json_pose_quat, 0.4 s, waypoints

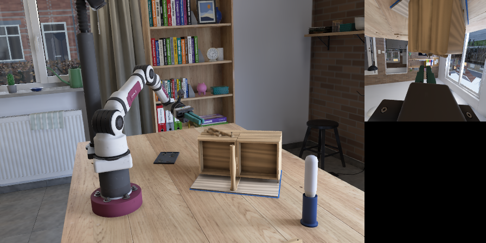R 367 183 211, 31 -94 -16, 95 31 4, 6. Camera -18 -1036 523, 24 94 -23, 96 -26 -6
{"arm": {"position": [0.367, 0.183, 0.211], "rotation": [0.532, 0.456, 0.611, -0.368], "gripper": 0.006}}

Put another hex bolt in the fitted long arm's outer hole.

{"arm": {"position": [0.371, 0.176, 0.218], "rotation": [0.531, 0.447, 0.609, -0.384], "gripper": 0.000}}
